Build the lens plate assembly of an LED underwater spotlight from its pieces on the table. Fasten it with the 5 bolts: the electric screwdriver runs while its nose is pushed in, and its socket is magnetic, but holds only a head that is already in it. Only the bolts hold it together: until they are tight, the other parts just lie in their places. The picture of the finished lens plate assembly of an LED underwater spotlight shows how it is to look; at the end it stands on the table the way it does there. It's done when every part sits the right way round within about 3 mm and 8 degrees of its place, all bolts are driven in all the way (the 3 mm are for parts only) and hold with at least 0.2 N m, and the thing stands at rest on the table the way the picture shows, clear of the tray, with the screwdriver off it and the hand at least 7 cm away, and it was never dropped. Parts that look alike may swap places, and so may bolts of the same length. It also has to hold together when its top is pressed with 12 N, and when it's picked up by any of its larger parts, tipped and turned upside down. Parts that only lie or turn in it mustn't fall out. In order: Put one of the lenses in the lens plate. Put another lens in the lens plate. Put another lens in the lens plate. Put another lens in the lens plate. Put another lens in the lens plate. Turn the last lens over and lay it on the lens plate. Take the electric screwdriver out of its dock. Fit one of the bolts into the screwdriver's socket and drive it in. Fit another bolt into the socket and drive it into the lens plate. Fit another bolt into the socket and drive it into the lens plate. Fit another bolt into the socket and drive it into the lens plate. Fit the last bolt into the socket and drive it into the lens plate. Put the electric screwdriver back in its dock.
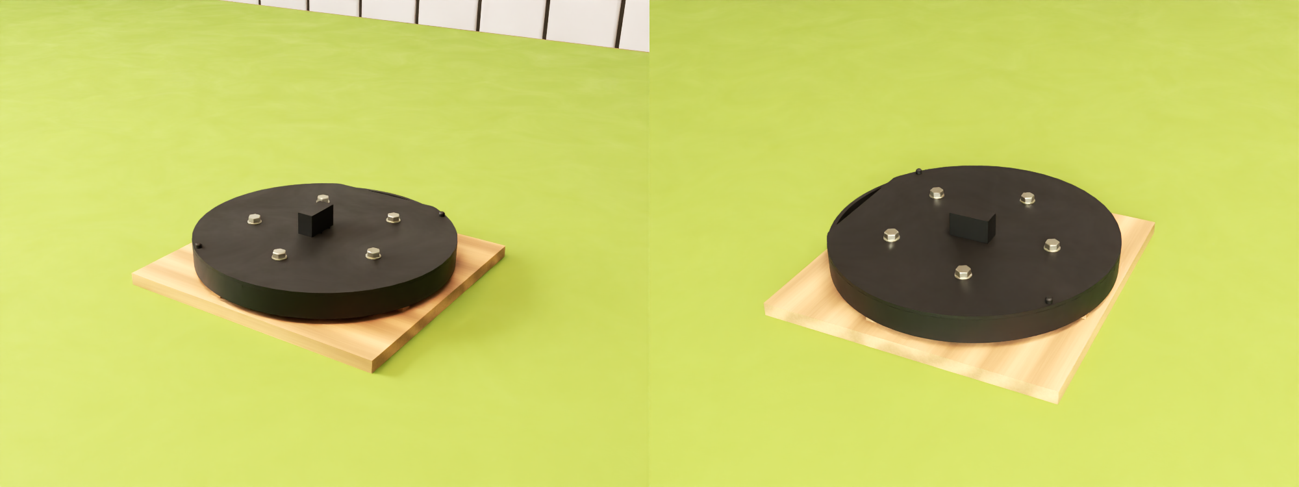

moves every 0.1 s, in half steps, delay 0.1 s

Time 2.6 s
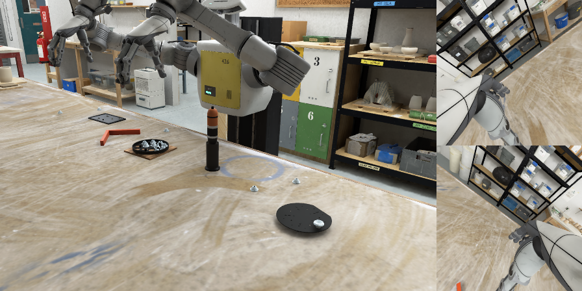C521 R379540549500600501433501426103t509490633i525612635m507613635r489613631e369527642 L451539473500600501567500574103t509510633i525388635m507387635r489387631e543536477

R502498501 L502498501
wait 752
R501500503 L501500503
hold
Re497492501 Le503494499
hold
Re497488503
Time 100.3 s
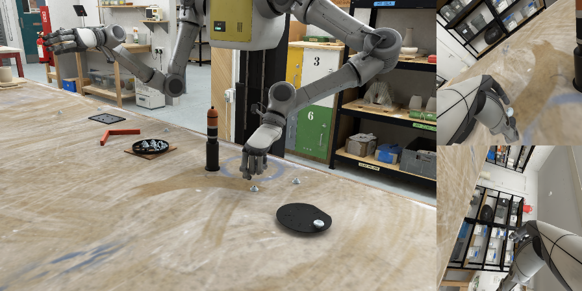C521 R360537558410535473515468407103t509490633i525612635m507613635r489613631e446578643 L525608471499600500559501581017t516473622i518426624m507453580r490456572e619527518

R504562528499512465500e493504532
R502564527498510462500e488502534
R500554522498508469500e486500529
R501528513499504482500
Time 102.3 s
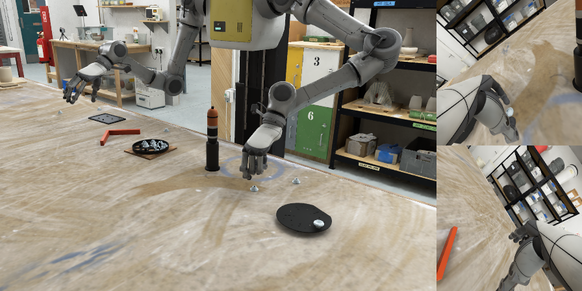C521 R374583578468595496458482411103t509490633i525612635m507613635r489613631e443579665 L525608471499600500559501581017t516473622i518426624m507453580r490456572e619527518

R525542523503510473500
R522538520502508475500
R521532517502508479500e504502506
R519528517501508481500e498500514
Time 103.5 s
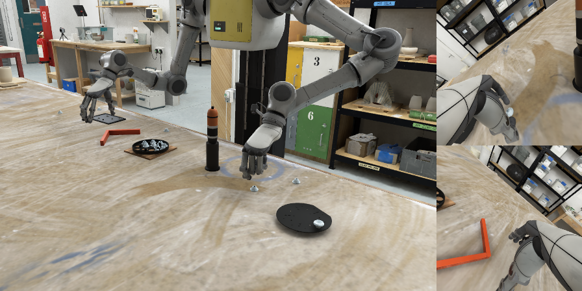C521 R384598585500600501444501417103t509490633i525612635m507613635r489613631e445580669 L525608471499600500559501581017t516473622i518426624m507453580r490456572e619527518

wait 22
L501500498
L500506494
L502512490
L502516486
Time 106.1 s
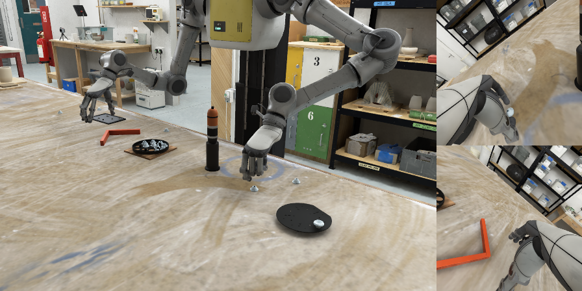C521 R384598585500600501444501417103t509490633i525612635m507613635r489613631e445580669 L525609469499600500559501581017t516473622i518426624m507453580r490456572e619528518

L502518484
L500518485
L500516489
L501512492
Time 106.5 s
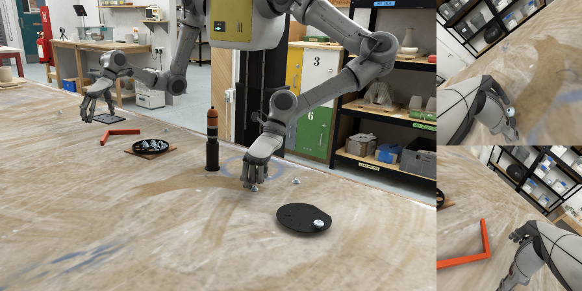C521 R384598585500600501444501417103t509490633i525612635m507613635r489613631e445580669 L525613466499600500559500581017t516473622i518426624m507453580r490456572e617530518

L502508496
L500506500
hold
hold
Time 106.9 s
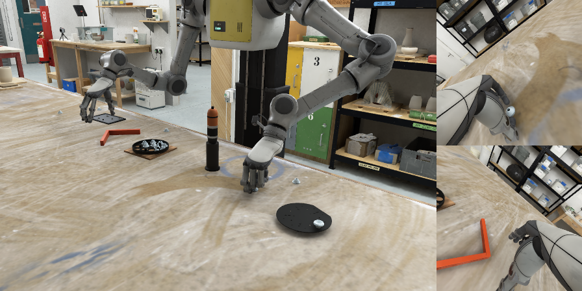C521 R384598585500600501444501417103t509490633i525612635m507613635r489613631e445580669 L525615465499600500559501581017t516473622i517426623m507453580r490456572e616531518

L501500503
hold
Li500499501
hold
L501502503
L500504504
Li499498501
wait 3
Lt500500501
hold
hold
Lt500498501i500501501
Lt501495500i501505500
hold
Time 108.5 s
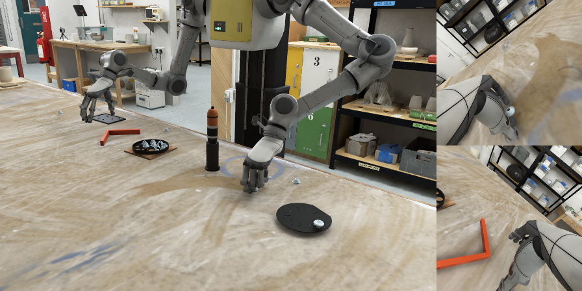C521 R384598585500600501444501417103t509490633i525612635m507613635r489613631e445580669 L525615465499600499559501581016t516472622i517426624m507453580r490456572e616532519

Lt501494500i501505500
Lt501495500i501505500
Lt501495500
Li500505500
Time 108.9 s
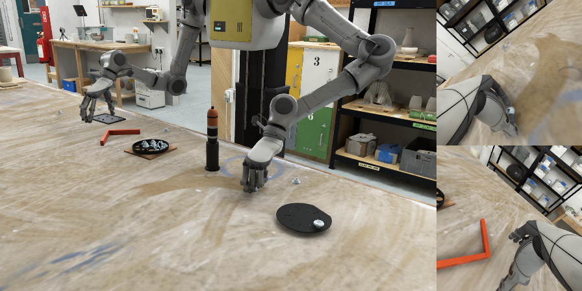C521 R384598585500600501444501417103t509490633i525612635m507613635r489613631e445580669 L525615465499600499559501581007t517465622i518431623m507453580r490456572e616532519

hold
Li500501500
L503504503t500496499i500503499m500500498r500500498
Lt500496499m500500496r500500497
Lr500500497
